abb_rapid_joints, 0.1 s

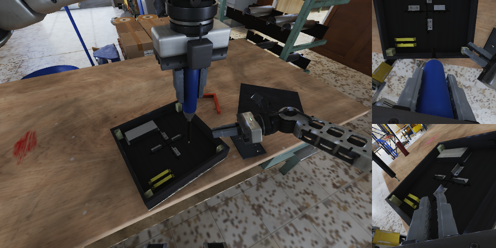R joints 40 52 -61 90 -40 54 -73, 430 -103 877, 1 96 -28, 94 -11 -33, 10. L joints 103 13 -81 96 -76 101 -75, 378 -12 1070, 1 0 -100, 34 -94 0, 31. Torso joints 395. Base. Head -1 48. Camera 119 -1 1266, 67 -1 -75, -1 -100 0
T_ROB_R: MoveAbsJ [40.4,51.7,-61.2,90.4,-40.0,53.5,-73.2], vmax, fine, tool0;
T_ROB_R: g_MoveTo 10.2;
T_ROB_L: MoveAbsJ [103.4,12.6,-80.6,95.6,-75.9,100.5,-74.7], vmax, fine, tool0;
T_ROB_L: g_MoveTo 31.3;
Set_torso [395.4];
Set_base [0.0,0.0,0.0];
Set_head [-0.8,48.2];

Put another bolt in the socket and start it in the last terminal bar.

T_ROB_R: MoveAbsJ [47.7,54.1,-67.7,91.4,-44.7,52.4,-52.5], vmax, fine, tool0;
T_ROB_L: MoveAbsJ [103.1,18.9,-79.2,106.2,-73.8,100.7,-70.1], vmax, fine, tool0;
T_ROB_L: g_MoveTo 0.5;
Set_base [-0.1,0.1,0.0];
